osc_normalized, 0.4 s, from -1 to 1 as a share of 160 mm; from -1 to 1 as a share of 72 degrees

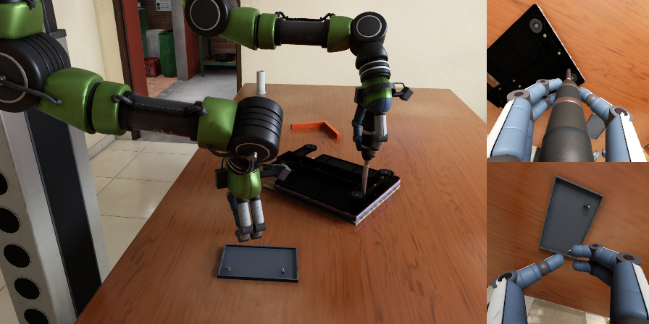R 388 -125 80, 0 0 -100, 50 -87 0, 10, tips 0 -14 129, 12 13 130, -12 13 131. L 619 121 162, -1 0 -100, 34 -94 -1, 19, tips 0 21 145, 12 -17 146, -12 -14 145. Base. Camera 512 -728 511, -18 89 -42, 98 19 -2

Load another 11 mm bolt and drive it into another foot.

[0.002, 0.000, -0.001, 0.000, 0.000, 0.000, 0.84, 0.000, 0.000, 0.000, 0.000, 0.000, 0.000, 0.000, 0.000, 0.000, 0.001, -0.004, 0.178, 0.000, 0.000, 0.000, 0.93, 0.000, 0.000, 0.000, 0.000, 0.000, 0.000, 0.000, 0.000, 0.000, 0.000, 0.000, 0.000]
